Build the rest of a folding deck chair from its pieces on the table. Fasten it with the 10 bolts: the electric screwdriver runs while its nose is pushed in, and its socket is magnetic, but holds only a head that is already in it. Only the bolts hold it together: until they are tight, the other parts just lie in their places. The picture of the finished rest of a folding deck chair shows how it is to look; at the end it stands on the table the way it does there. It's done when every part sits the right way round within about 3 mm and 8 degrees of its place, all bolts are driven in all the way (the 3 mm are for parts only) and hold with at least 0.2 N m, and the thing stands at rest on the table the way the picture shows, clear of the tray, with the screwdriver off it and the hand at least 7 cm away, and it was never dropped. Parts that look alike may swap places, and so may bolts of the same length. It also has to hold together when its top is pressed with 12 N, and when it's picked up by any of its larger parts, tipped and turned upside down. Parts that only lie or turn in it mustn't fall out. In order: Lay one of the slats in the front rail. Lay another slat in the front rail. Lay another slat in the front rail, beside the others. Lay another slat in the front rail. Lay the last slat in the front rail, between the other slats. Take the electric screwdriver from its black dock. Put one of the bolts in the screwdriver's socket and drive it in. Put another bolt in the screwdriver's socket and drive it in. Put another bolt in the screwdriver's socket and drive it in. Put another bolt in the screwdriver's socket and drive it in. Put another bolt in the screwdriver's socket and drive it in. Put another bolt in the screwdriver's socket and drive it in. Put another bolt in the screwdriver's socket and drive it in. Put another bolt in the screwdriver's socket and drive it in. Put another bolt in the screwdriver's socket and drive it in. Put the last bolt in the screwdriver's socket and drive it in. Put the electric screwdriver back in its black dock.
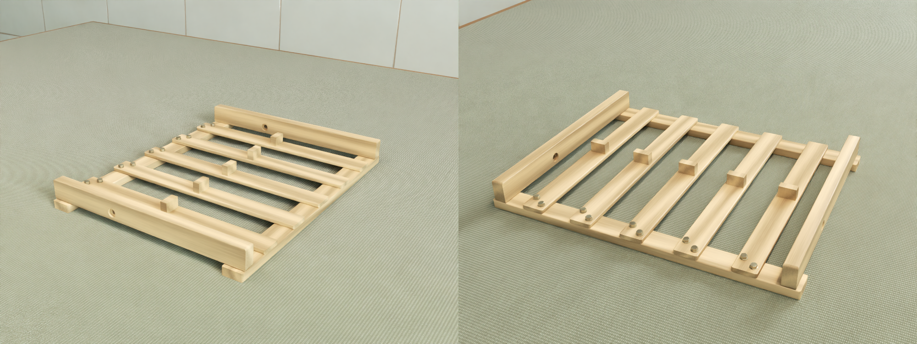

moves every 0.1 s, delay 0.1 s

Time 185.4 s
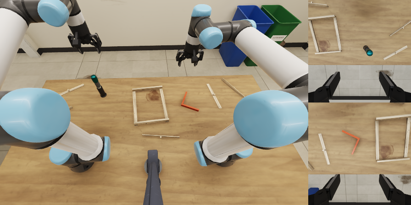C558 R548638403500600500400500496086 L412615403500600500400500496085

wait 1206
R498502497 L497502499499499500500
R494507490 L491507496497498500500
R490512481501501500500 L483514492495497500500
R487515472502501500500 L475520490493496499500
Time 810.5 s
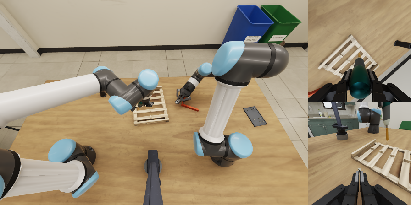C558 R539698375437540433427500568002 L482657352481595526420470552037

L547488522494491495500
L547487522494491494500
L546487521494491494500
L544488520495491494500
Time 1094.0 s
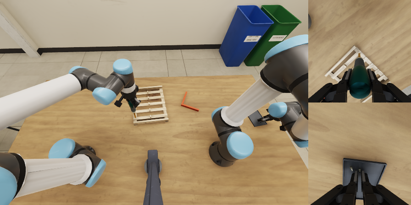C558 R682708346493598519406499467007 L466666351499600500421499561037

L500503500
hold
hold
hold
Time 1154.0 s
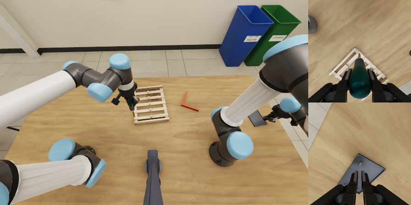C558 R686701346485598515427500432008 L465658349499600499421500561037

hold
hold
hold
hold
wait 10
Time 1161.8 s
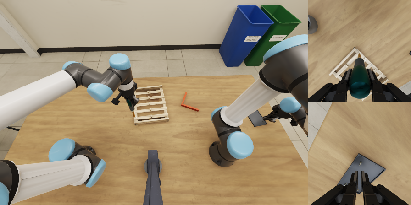C558 R686701346485598515427500432008 L465658349499600499421500561037

R500500500500501500500
R500501500500502500500 L500501500
R500502499500503500500 L500503499
R500502499500503500500 L500505499
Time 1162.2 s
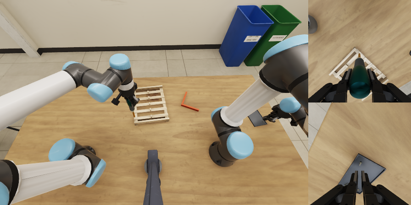C558 R686701346486598516426500433008 L465658349499600499421500561037

R500502499500503500500 L500504499
R499503499500505500500 L500504499
R499504500500507500500 L501504499
R500504500500508500500 L501505499
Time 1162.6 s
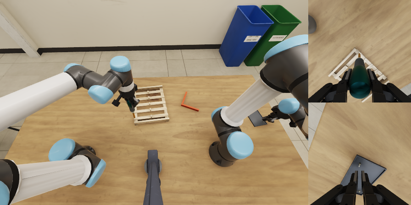C558 R686703346487598517421500439008 L466661348499600499421500561037

R500504500500508500500 L500504500
R500504500500508500500 L500503500
R501505500500508500500 L500502500
R501505500500507500500 L500501500
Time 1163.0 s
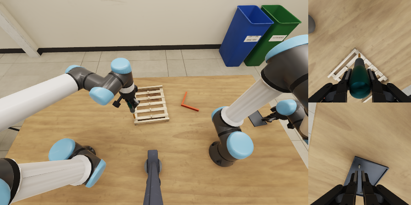C558 R686704346489598518414500448008 L466663348499600499421500561037

R501503500500505500500 L500500500
R500503500500503500500
R501504500500502500500
R501504500
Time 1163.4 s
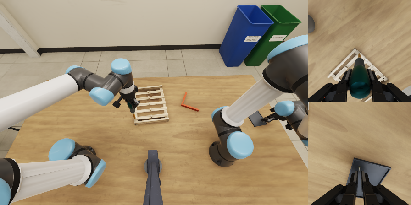C558 R687706346490598519411500454008 L466663348499600499421500561037

R500503499
R500502499
R500502500
hold
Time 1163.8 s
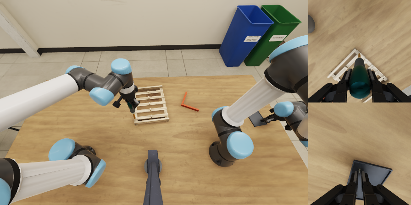C558 R687707346490598519411500455008 L466663348499600499421500561037

R499501500
R499501500
R499502500
hold
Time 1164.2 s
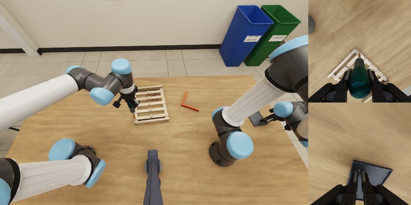C558 R687708346490598519411500455008 L466663348499600499421500561037

R500500500
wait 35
L501500500
L501501500
L500501500
L500501500
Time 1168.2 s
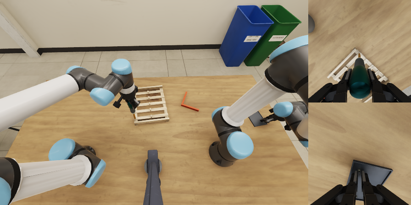C558 R687708346490598519411500455008 L466663348499600499421500561037

L500501500
L500501500
L500501500
L500501500
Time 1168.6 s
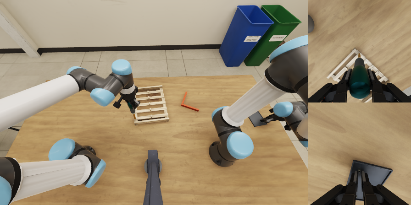C558 R687708346490598519411500455008 L466664348499600499421500561037

L500501500
L500501500
L500501500
L500501500
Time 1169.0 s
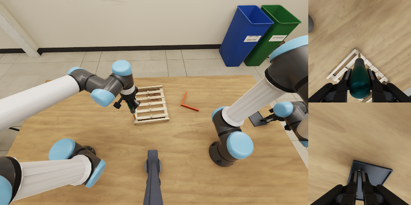C558 R687708346490598519411500455008 L466665348499600499421500561037

L500501500
L500501500
hold
hold
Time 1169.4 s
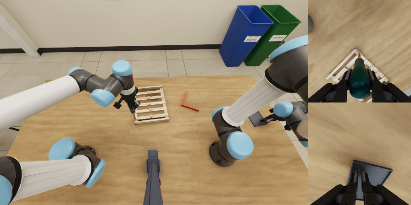C558 R687708346490598519411500455008 L466665348499600499421500561037

hold
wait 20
L500502500
L500503500
L500503500
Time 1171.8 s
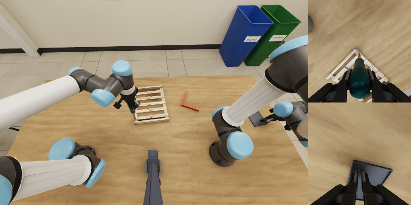C558 R687708346490598519411500455008 L466666348499600499421500561037

L500503500
hold
hold
hold
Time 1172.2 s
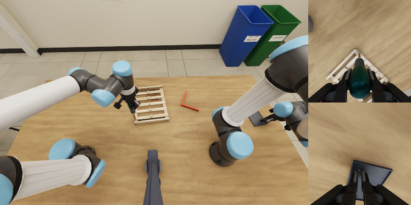C558 R687708346490598519411500455008 L466666348499600499421500561037

hold
hold
L500503500
hold
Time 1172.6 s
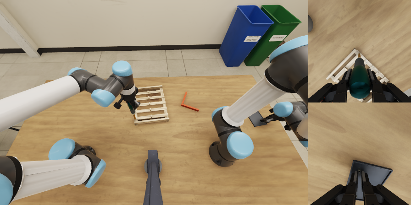C558 R687708346490598519411500455008 L466666348499600499421500561037

R500500500500500500492 L500503500
hold
L500503499
L500504499
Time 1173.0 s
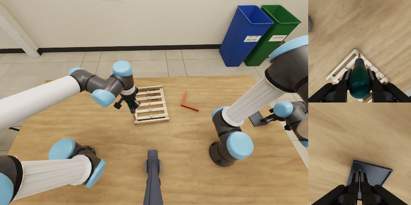C558 R687708346490598519411500455002 L466666348499600499421500561037

hold
L500503500
hold
hold
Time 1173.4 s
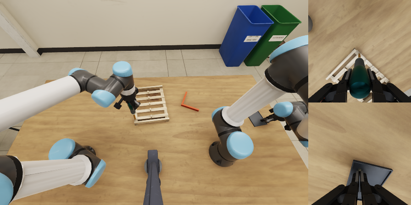C558 R687708346490598519411500455002 L466667348499600499421500561037

L500504500
hold
hold
hold
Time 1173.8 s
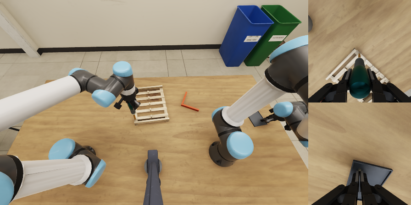C558 R687708346490598519411500455002 L466667348499600499421500561037

hold
hold
hold
hold
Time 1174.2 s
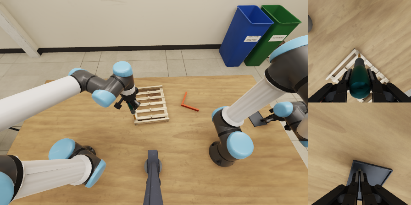C558 R687708346490598519411500455002 L466667348499600499421500561037

hold
R499493500
R499483500 L499504499
R500474500
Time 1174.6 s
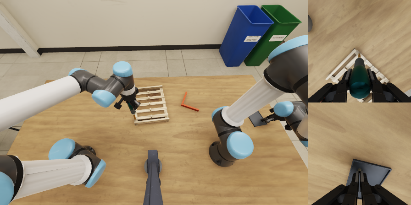C558 R686706346490598519411500455002 L466667348499600499421500561037

R498471500499501500500
R484476503495504498500 L500503500
R468485506491508497500
R457493508488511496500
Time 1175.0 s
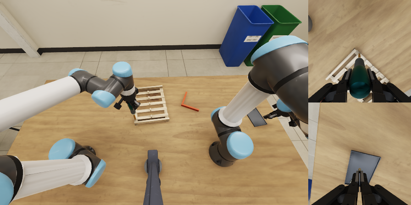C558 R679695347494599513408500461002 L466667348499600499421500561037

R454497509487511496500 L500504499
R452500511487511496500
R449501512487512497500
R450501511486512498500
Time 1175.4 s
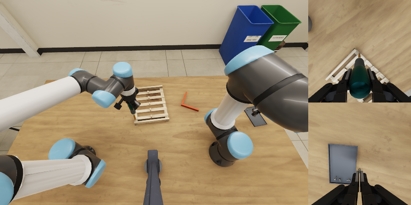C558 R662694351501600496403500475002 L466667348499600499421500561037

R450499511486512498500
R451500510487512499500 L500504500
R452501509487512500500
R449501509486512501500
